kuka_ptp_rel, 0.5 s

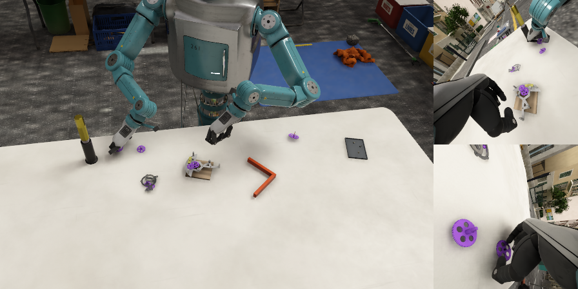R joints 56 22 -66 82 4 -95 52, 570 -227 766, -10 -49 -86, 98 -20 0, 21, tips 16 21 106, 17 71 108, 7 44 69. L joints 50 45 -39 114 55 -75 12, 515 187 896, 0 -1 -100, -81 58 0, 9, tips 17 -30 106, 18 -64 108, 6 -43 74. Torso joints 260. Base. Camera 1429 444 1876, -66 -19 -72, -32 95 4

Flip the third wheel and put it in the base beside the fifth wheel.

R: PTP_REL {A1 1.05, A2 0.43, A3 7.08, A4 4.58, A5 5.56, A6 -3.08, A7 1.04}
R: GRIP(18.9)
R: SET_index({index_x 0.9, index_y -1.1, index_z -0.5})
L: PTP_REL {A1 -0.77, A2 -2.23, A3 0.39, A4 -2.54, A5 -0.83, A6 3.12, A7 0.84}
L: GRIP(0.0)
L: SET_thumb({thumb_x 2.2, thumb_y -15.6, thumb_z -7.6})
L: SET_index({index_x 3.2, index_y 14.4, index_z -7.5})
L: SET_middle({middle_x 0.1, middle_y 0.1, middle_z -4.3})
